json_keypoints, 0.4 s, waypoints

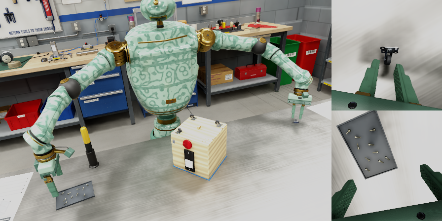R 532 -565 115, -1 -1 -100, 100 0 -1, 105. L 368 648 31, 20 -18 -96, -67 -74 0, 25. Base. Camera 1303 -293 730, -87 19 -46, 26 96 -9
{"right": {"points": [532.9, -564.7, 235.0, 469.8, -565.0, 115.4, 594.8, -565.6, 114.7]}, "left": {"points": [345.0, 668.8, 146.6, 353.4, 630.9, 30.9, 383.5, 664.3, 30.9]}, "base": [0.0, 0.0, 0.000]}

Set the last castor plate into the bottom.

{"right": {"points": [533.1, -564.8, 234.8, 470.0, -565.1, 115.2, 594.9, -565.8, 114.5]}, "left": {"points": [349.0, 666.3, 130.7, 356.5, 628.4, 14.9, 386.6, 661.8, 14.6]}, "base": [0.2, 0.0, 0.000]}
